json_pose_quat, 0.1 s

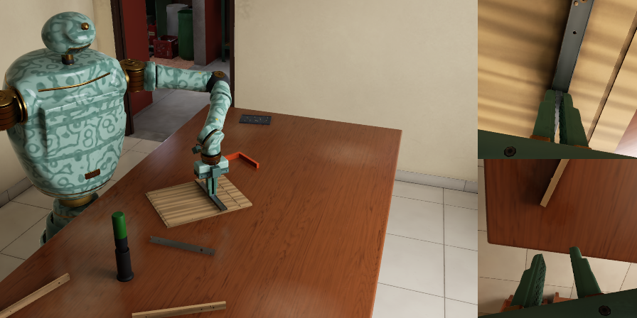R 556 -562 94, 1 0 -100, 69 72 0, 30. L 466 275 33, 0 0 -100, 33 94 0, 7. Base. Camera 1594 -774 937, -62 65 -45, 72 69 1
{"right": {"position": [0.556, -0.562, 0.094], "rotation": [0.005, 0.374, 0.928, 0.000], "gripper": 0.030}, "left": {"position": [0.466, 0.275, 0.033], "rotation": [0.002, 0.168, 0.986, 0.001], "gripper": 0.007}, "base": [0.000, 0.000, 0.000]}

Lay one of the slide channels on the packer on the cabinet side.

{"right": {"position": [0.557, -0.562, 0.094]}, "left": {"position": [0.467, 0.275, 0.031], "gripper": 0.021}}
